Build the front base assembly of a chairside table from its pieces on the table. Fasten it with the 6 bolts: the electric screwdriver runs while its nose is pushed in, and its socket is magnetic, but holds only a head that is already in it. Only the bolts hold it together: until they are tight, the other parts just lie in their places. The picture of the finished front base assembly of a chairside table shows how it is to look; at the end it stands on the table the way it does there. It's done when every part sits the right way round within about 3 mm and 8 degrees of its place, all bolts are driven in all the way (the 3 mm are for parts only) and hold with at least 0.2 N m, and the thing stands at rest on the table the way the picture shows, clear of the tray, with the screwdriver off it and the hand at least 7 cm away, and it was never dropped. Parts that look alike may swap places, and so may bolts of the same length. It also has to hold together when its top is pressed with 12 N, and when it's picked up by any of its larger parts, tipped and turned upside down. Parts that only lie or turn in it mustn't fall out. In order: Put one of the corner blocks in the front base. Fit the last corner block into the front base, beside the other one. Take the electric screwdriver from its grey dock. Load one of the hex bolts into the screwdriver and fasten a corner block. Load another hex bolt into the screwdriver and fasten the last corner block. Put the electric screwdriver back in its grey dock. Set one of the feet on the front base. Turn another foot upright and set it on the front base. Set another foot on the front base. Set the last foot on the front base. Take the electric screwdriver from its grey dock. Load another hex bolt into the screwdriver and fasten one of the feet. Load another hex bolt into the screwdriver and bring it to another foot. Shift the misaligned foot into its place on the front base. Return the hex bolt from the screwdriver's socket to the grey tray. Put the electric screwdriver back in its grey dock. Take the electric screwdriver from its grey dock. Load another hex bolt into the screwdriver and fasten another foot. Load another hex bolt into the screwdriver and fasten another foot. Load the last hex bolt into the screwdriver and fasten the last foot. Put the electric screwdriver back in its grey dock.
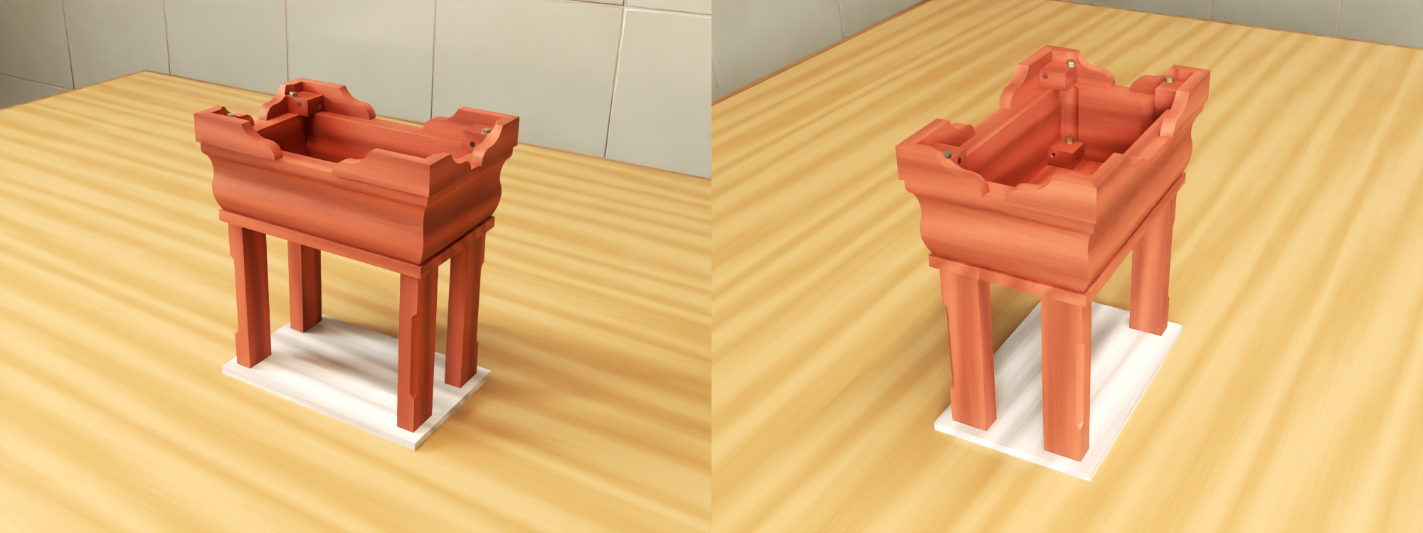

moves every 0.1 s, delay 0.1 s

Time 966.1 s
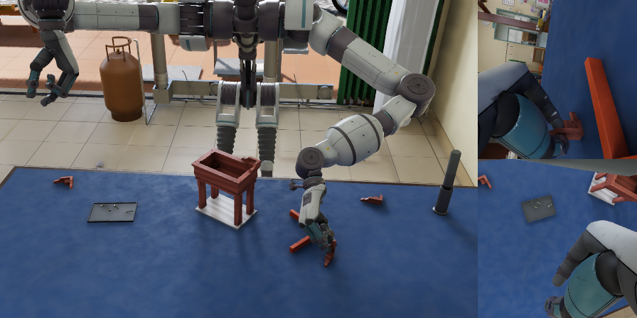C533 R372637533452567444560572535007t522538653i523578655m509555593e350620646 L563749516554570454553514584000t522458653i524429656m509446593e643680619

Lt500496500
Lt500499500
Lt500495498i501508497m500500499
Lt501491497i502512496m500501496
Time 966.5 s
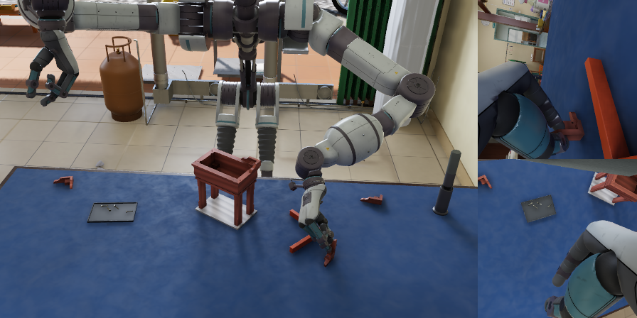C533 R372637533452567444560572535007t522538653i523578655m509555593e350620646 L563748516554570454553514584000t521457654i525432656m509446593e643680619

Lt501487496i502513495
Lm500500496
Lm500500496
L500495500t502488496i502513496m500500496
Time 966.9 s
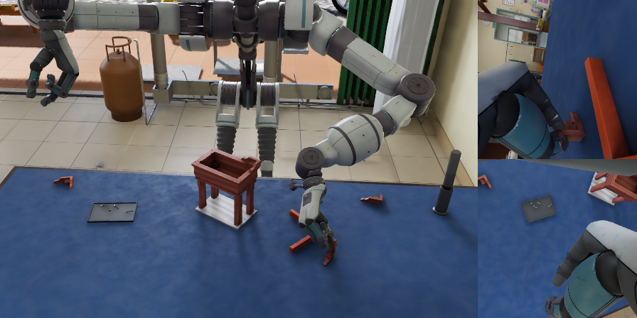C533 R372637533452567444560572535007t522538653i523578655m509555593e350620646 L563748516554570454553514584000t521456653i525433655m509446588e643680619

L500487500m500500496
L500482499m500500496
L500482499m500500496
L500487500m500500496
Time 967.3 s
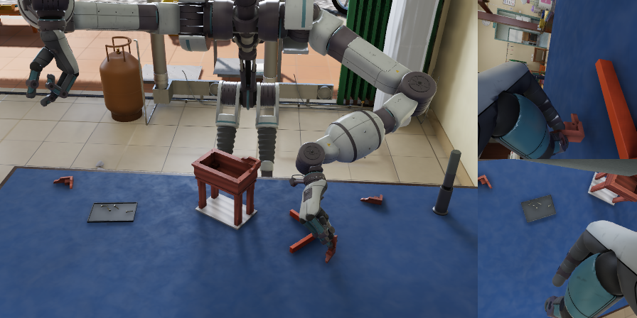C533 R372637533452567444560572535007t522538653i523578655m509555593e350620646 L563743516554570454553514584000t521456653i525433656m509446582e644678620

L500494500501499500500m500499497
L500499500
L499500500500500500500m500498499
hold
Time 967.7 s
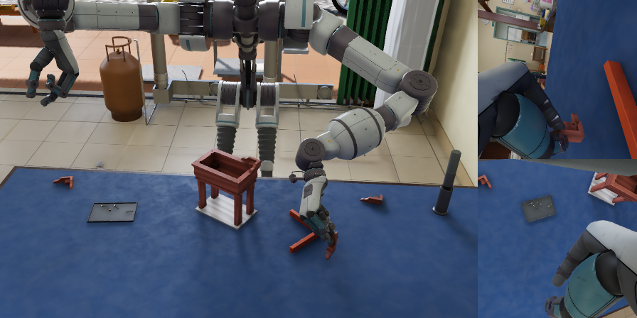C533 R372637533452567444560572535007t522538653i523578655m509555593e350620646 L563741516554571455552514584000t521456653i525433656m509445579e644678619

L500500500
hold
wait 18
Lt503488497
hold
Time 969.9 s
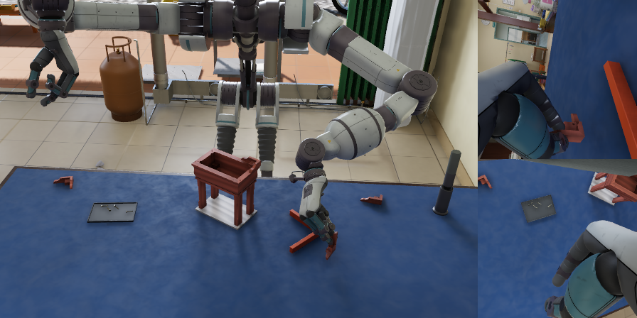C533 R372637533452567444560572535007t522538653i523578655m509555593e350620646 L563741516554571455552514584000t521456653i525433656m509444579e644678619

hold
hold
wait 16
L499493501500500501500e501493499
L498481502500500502500
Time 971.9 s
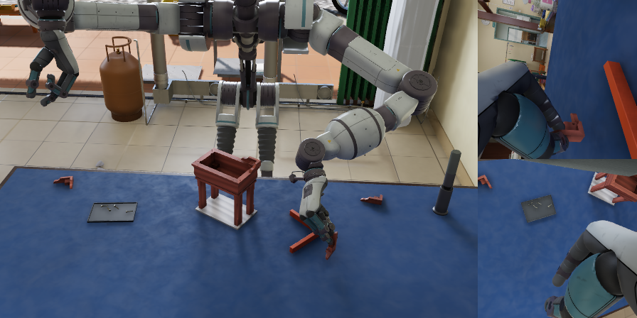C533 R372637533452567444560572535007t522538653i523578655m509555593e350620646 L563740516554571455552514584000t522456653i525433656m509444579e644677619

L495466505501501504500
L490457510502501507500
L487450514503502511500e512479506
L485450516504502514500
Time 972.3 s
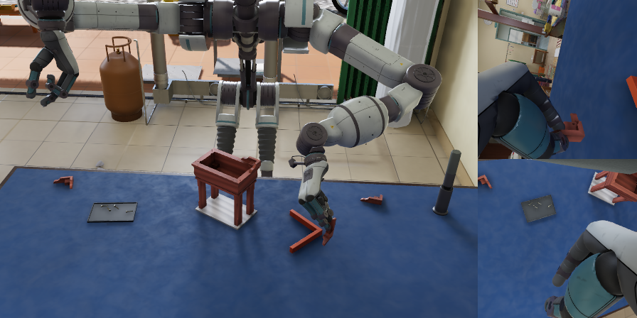C533 R372637533452567444560572535007t522538653i523578655m509555593e350620646 L559725519546577455552517584000t522456653i525433656m509444579e648670621

L485450516505502515500
L486450516506502516500e512477509
L485451517507503517500
L482452518508503519500
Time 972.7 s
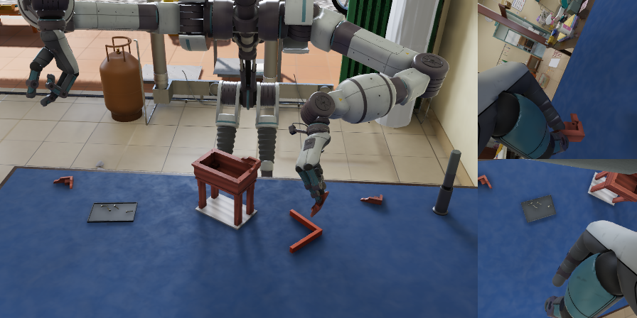C533 R372637533452567444560572535007t522538653i523578655m509555593e350620646 L552705526527588460551522583000t522456653i525433656m509444579e653661625

L478459521509502519500
L472464523510502520500
L467475527511502520500e502492500
L464484530512502520500
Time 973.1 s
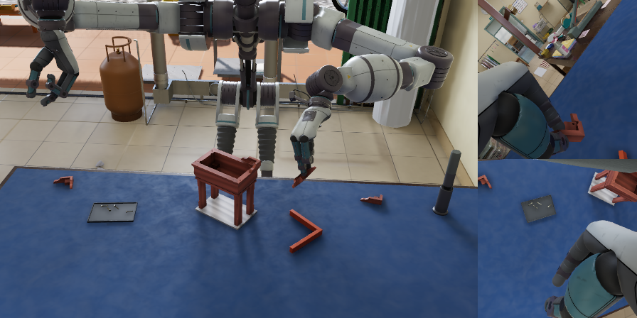C533 R372637533452567444560572535007t522538653i523578655m509555593e350620646 L540691536501596472547524585000t522456653i525433656m509444579e655657626

L463493532513502519500
L463497532513502519500
L463500533514501518500
L463501534515501518500e496508497
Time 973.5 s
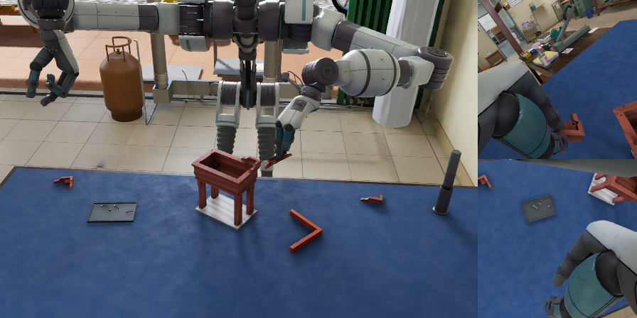C533 R372637533452567444560572535007t522538653i523578655m509555593e350621646 L524689551476597490543520588000t522456653i525433656m509444579e654659625

L462501534515502517500
L462502534515502516500
L462501533515501515500
L462500533515501514500e489512490
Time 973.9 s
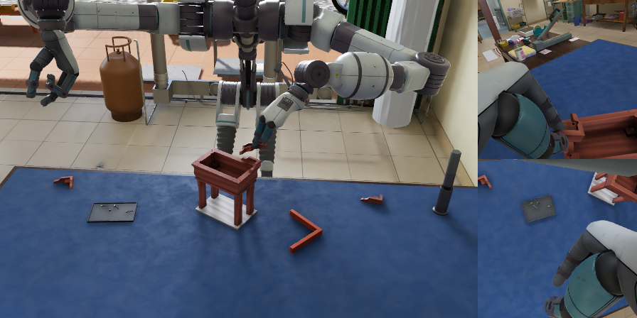C533 R372637533452567444560572535007t522538653i523578655m509555593e350621646 L508689566455589510541511591000t522456653i525433656m509444579e651664623

L461501533514502512500
L461504534513502511500
L463510532512501509500
L469518528510501508500
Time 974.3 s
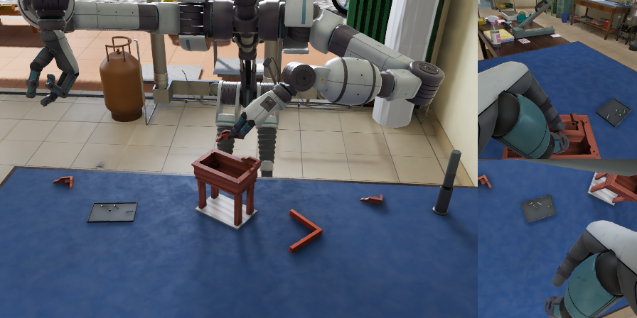C533 R372637533452567444560572535007t522538653i523578655m509555593e350620646 L492690580443578526542500591000t522456653i525433656m509444579e645671618

L478526520508501506500e490521498
L488532511506501505500
L495530503504500503500
L498527500
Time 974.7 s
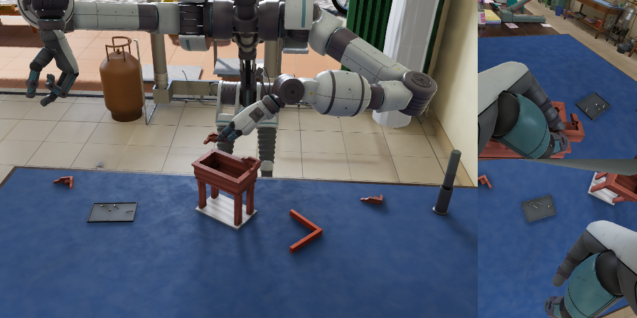C533 R372637533452567444560572535007t522538653i523578655m509555593e350620646 L486702586439571534543494590000t522456653i525433656m509444579e642679618

L499516499
L500508499
hold
hold
